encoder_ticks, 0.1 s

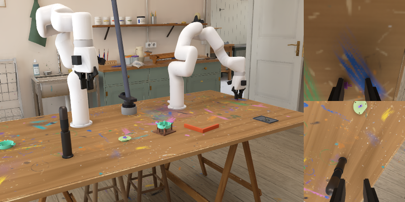R joints 56 -17 -57 112 -15 78 -113, 490 -400 311, 0 0 -100, 90 45 0, 28. L joints -106 25 26 122 -18 36 113, 138 818 35, 0 0 -100, -3 100 0, 32. Camera 1656 -730 516, -85 46 -24, 48 88 -3
2684,1852,1399,3323,1878,2935,760,28,836,2331,2341,3441,1845,2461,3337,32

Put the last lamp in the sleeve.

2684,1852,1399,3323,1878,2935,760,28,869,2304,2321,3455,1812,2470,3391,32
